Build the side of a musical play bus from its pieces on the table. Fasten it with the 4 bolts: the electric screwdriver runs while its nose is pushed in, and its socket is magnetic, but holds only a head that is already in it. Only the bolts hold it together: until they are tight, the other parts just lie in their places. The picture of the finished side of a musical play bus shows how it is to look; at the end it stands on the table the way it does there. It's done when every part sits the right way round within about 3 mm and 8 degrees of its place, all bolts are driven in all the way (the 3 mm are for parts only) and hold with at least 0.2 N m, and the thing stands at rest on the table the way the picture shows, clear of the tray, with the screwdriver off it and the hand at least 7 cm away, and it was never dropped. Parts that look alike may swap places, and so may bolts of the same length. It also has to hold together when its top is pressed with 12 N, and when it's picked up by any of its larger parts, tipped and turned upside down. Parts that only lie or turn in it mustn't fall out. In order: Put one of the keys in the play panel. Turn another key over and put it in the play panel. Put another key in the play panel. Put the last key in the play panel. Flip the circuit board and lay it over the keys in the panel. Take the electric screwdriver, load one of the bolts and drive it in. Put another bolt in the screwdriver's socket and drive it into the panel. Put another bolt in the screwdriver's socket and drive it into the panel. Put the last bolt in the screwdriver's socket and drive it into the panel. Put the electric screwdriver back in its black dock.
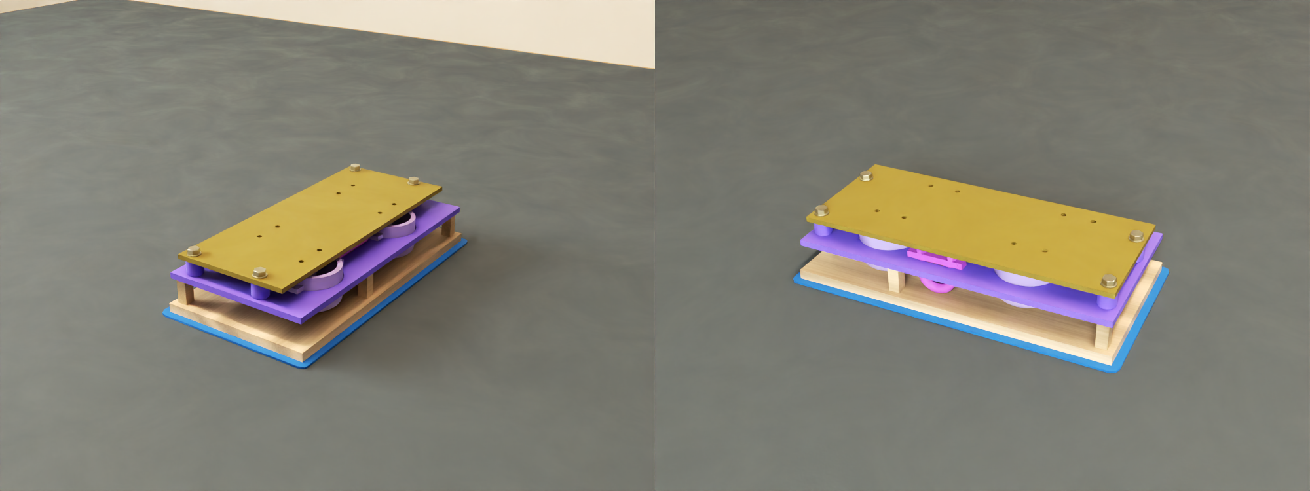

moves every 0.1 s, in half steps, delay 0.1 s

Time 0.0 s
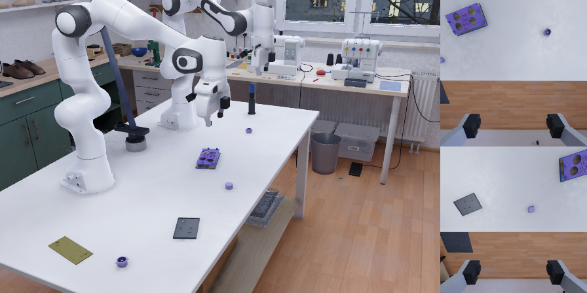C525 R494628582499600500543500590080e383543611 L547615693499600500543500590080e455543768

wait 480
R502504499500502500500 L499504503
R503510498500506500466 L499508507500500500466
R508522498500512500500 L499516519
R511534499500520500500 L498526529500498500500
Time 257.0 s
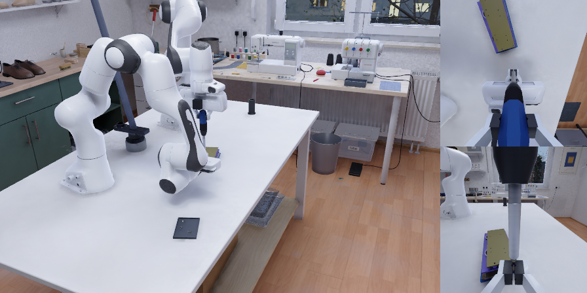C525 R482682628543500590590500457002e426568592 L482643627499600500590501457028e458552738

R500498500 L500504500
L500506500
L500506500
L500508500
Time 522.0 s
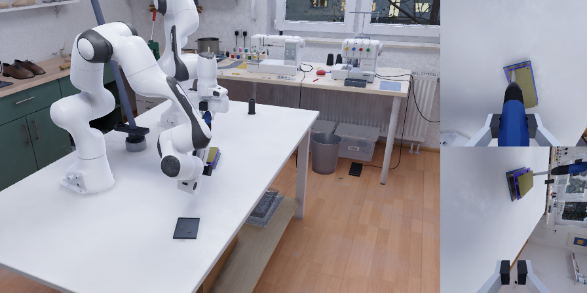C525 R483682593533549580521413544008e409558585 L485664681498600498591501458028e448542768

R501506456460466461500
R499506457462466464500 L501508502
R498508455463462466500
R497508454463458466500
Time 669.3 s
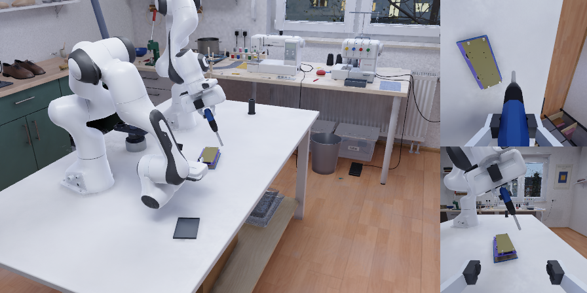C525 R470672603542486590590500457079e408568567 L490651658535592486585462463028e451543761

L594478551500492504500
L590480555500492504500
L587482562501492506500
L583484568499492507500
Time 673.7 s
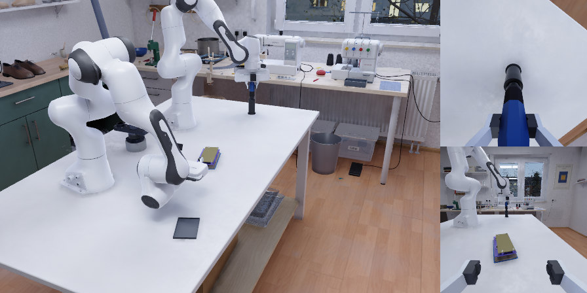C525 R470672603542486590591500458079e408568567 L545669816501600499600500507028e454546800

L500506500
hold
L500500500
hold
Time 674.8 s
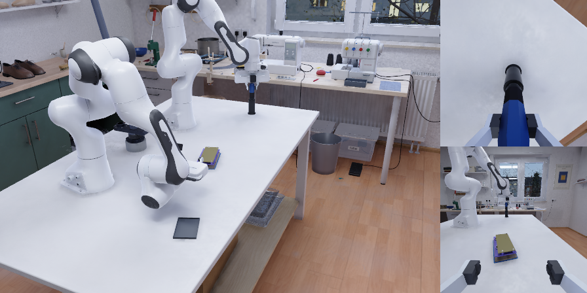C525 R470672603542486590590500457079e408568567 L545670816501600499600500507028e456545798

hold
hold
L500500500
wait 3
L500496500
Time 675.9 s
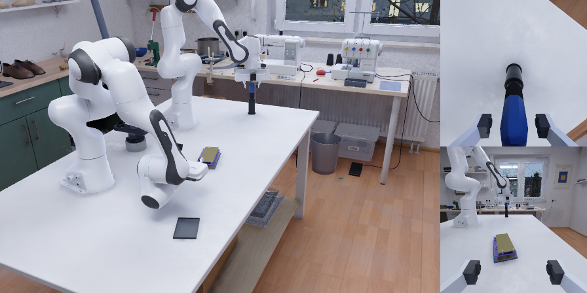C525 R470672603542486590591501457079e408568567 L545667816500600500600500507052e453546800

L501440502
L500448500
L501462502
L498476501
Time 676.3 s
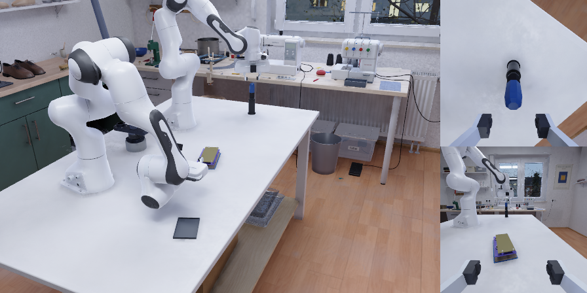C525 R470672603542486590590500457079e408568567 L545655816500600500600500507052e442547805

hold
L500498500
hold
hold
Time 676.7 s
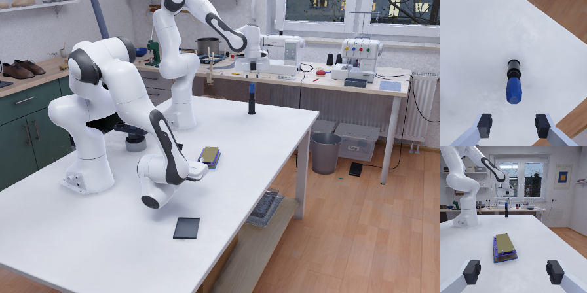C525 R470672603542486590591501457079e408568567 L545653816500600499600500506052e439548805

hold
hold
hold
hold
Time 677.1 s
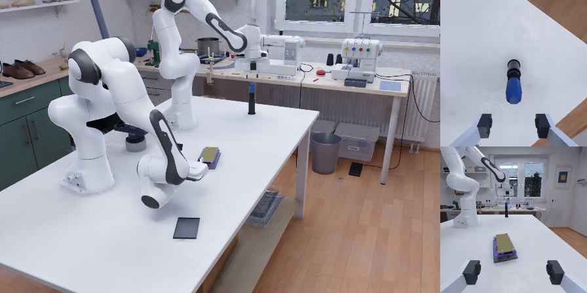C525 R470672603542486590591500457079e408568567 L545653816500600499600500506052e439548805

hold
hold
hold
hold
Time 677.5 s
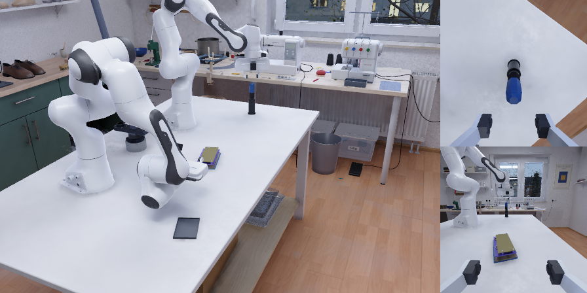C525 R470672603542486590591500457079e408568567 L545653816500600499600500506052e439548805

done
